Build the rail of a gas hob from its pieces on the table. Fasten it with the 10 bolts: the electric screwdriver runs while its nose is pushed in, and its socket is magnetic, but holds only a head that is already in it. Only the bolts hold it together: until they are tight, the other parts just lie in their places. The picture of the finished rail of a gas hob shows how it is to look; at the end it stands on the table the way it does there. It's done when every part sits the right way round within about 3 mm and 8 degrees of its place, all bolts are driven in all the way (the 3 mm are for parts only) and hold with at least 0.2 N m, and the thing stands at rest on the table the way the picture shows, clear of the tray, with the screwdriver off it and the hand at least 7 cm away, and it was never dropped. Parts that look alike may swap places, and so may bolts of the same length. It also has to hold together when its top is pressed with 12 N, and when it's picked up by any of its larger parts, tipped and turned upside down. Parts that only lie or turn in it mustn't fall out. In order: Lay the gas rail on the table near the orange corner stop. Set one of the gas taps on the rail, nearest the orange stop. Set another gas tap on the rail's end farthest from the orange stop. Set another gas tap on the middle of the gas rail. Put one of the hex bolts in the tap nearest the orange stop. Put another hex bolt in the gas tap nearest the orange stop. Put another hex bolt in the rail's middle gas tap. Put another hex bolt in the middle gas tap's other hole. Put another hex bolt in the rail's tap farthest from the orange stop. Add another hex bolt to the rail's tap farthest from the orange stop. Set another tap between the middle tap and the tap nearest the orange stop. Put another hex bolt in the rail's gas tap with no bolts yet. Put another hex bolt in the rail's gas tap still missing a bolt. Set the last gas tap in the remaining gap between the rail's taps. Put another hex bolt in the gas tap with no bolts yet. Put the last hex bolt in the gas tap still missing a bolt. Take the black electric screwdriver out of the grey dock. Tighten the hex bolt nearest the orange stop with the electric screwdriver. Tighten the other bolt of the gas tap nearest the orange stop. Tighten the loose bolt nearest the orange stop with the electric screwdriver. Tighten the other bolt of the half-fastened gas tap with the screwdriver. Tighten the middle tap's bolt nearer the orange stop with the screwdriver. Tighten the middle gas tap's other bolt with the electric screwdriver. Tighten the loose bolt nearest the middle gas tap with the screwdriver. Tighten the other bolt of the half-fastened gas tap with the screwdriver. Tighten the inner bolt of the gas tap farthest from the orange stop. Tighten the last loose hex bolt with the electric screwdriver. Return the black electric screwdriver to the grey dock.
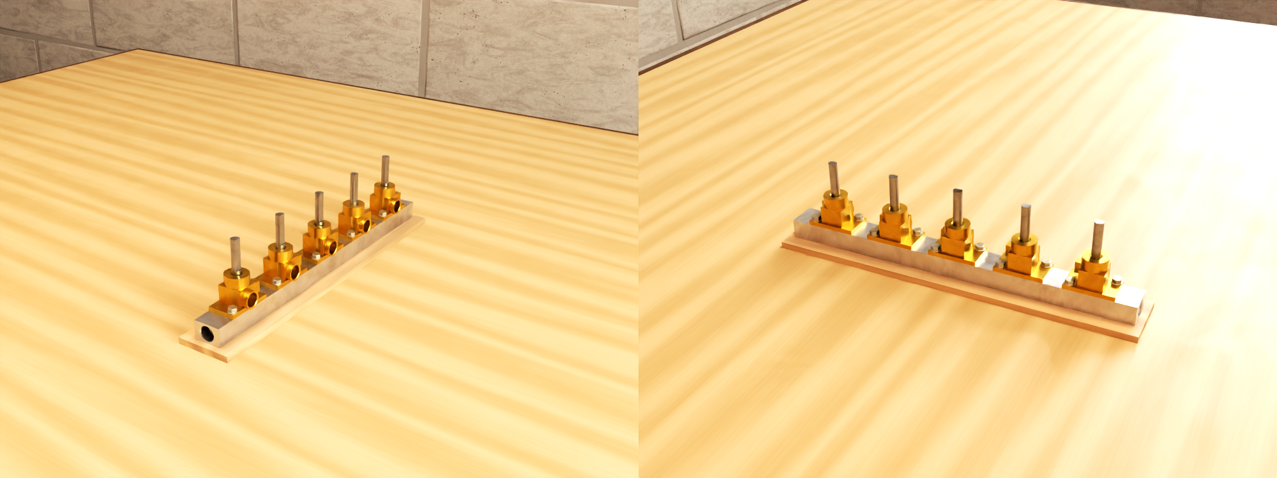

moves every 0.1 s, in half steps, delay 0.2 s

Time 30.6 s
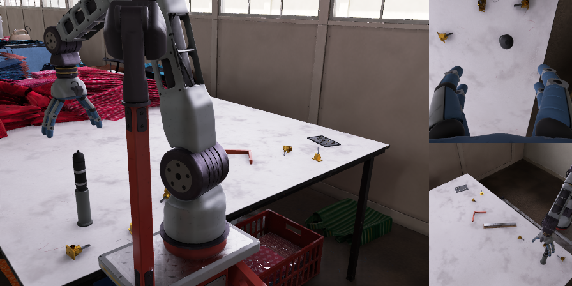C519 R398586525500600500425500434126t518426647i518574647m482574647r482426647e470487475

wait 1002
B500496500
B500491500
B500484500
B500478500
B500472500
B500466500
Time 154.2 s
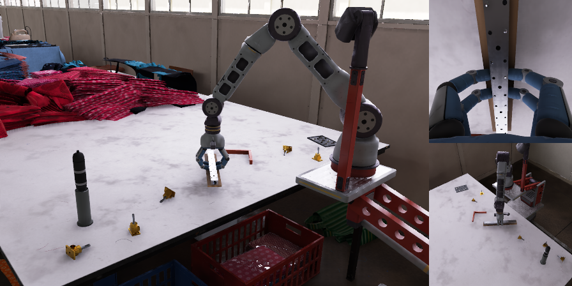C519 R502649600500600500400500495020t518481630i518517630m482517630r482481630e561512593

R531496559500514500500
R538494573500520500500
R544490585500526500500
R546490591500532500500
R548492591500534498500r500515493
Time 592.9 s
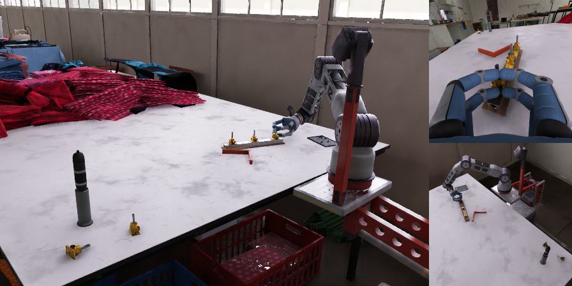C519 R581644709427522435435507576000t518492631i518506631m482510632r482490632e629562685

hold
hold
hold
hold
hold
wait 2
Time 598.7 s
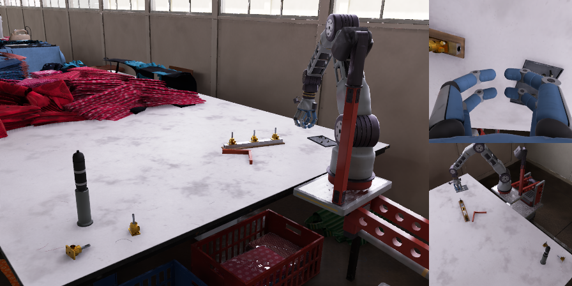C519 R617640716495600496583506555012t518486630i518514630m482514631r482486631e627516647

R576510500508592494500
R576508498508592496500
R576512498510590498500
R578518496510586498500
R566530494510574498500
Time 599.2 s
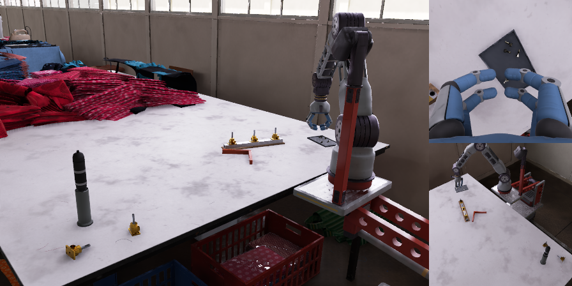C519 R636643717506600504597495476012t518486630i518514630m482514631r482486631e633515646

R546540495508560500500
R524538497506542500500
R510530498502524500500
R502520500500510500500
R500512500500504500500
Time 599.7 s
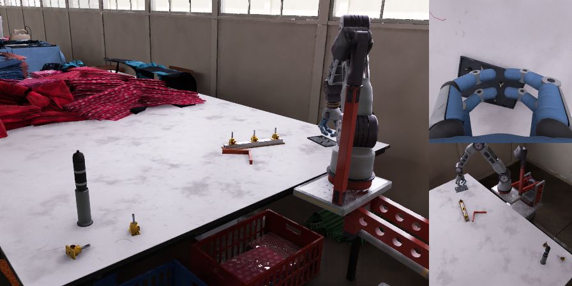C519 R651651717510599507565499424012t518486630i518514630m482514631r482486631e639518649

R500508500
R500506500
R500504500
hold
hold
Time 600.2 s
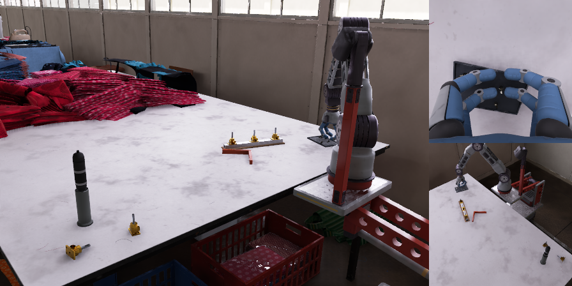C519 R651654716510599507561499421012t518486630i518514630m482514631r482486631e639519652

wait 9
R500502500
R500508498
R500512498
R500512500
R500508500
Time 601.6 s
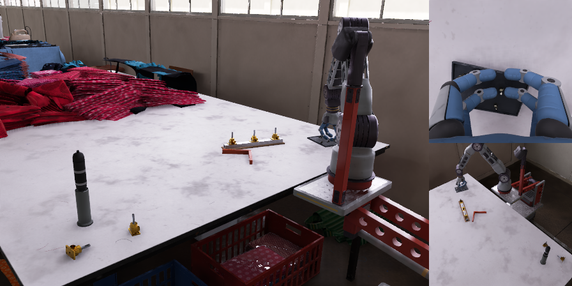C519 R651655716510599507561499421012t518486630i518514630m482514631r482486631e639520652

hold
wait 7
Rt500504500i500497500m500496500r500504500
Rt500506500i500495500m500495500r500505500
Rm500495500r500505500
Rt500504500i500495500m500495500r500505500
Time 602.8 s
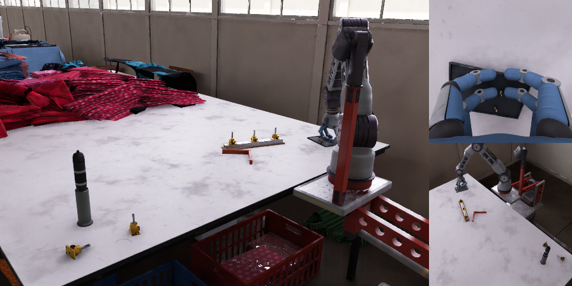C519 R651657716510599507561499421010t518488630i518513630m482513631r482487631e640520653

Rt500503500i500495500m500495500r500505500
Rt500503500i500495500m500499499r500501499
R500498500t500501500i500498500m500498499r500502499
R500492500t500500499i500499498m500496497r500504497
R500484500i500499498
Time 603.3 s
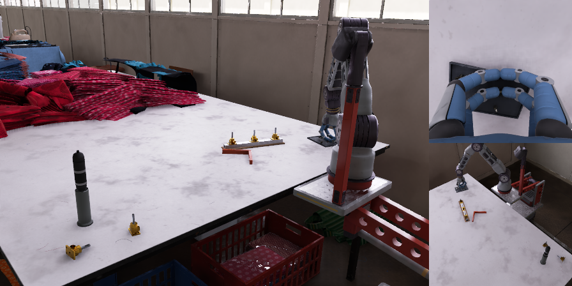C519 R651657716510599507561499421000t518493631i518507631m482510632r482490632e640520653

R500478500
R500482500
R500490500
hold
hold
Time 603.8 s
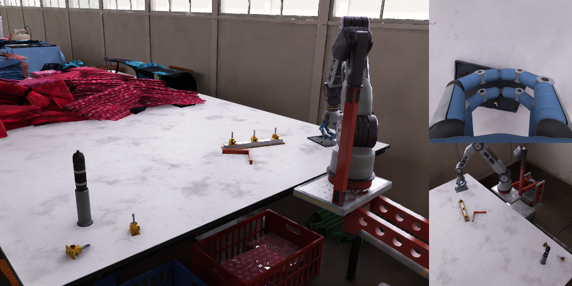C519 R651653716510599507561499421000t518493630i518507630m482510632r482490632e639518651

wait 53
R498500500500498500500
R492498502500492498500
R486496502498484496500
R480494502498478494500
R476494505498472494500
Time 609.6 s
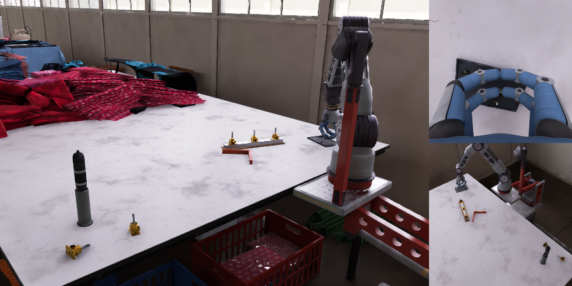C519 R650652716511599507564499423000t518493630i518507630m482510632r482490632e639518650

R472492505498468494500
R470492505498464492500
R470492503496464492500
R470494503496464492500
R472494503496464492500
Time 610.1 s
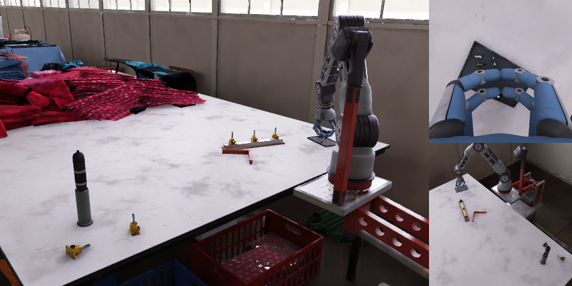C519 R643650717515598508583492445000t518493630i518507630m482510631r482490632e634517649

R472494503496464490500
R472496501494464490500
R472496501494464492500
R472498501494464492500
R474496499494464492500
